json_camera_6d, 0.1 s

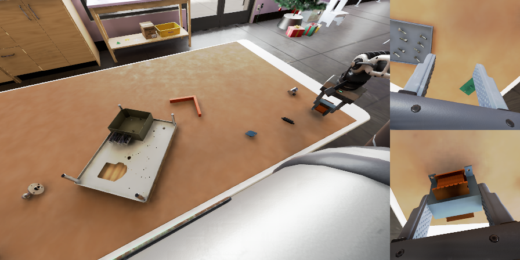R 573 -109 597, 17 47 87, -60 -65 47, 61. L -688 251 251, 1 59 81, 74 54 -40, 52. Base. Head -25 54. Camera 1236, 0 -59 -81
{"right": {"position": [0.573, -0.109, 0.597], "rotation": [-0.781, 0.600, -0.171, -0.600, -0.647, 0.471], "gripper": 0.061}, "left": {"position": [-0.688, 0.251, 0.251], "rotation": [0.673, -0.603, 0.428, 0.739, 0.542, -0.399], "gripper": 0.052}, "base": [0.000, 0.000, 0.000], "head": [-0.437, 0.944]}

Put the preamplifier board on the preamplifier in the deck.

{"right": {"position": [0.573, -0.110, 0.595], "rotation": [-0.781, 0.601, -0.168, -0.600, -0.647, 0.471], "gripper": 0.047}, "left": {"position": [-0.697, 0.303, 0.249], "rotation": [0.793, -0.494, 0.357, 0.609, 0.643, -0.464], "gripper": 0.055}, "base": [0.000, 0.000, 0.000], "head": [-0.435, 0.944]}
